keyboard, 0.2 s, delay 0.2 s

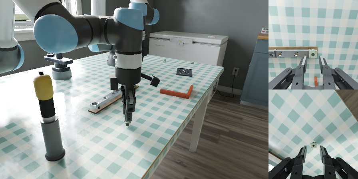R -12 288 504, 0 100 1, 19 0 -98, 37. L 10 258 838, -2 100 2, 51 0 86, 34. Camera 342, 1 39 92, 100 -3 0

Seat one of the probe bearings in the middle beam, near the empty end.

R> f6
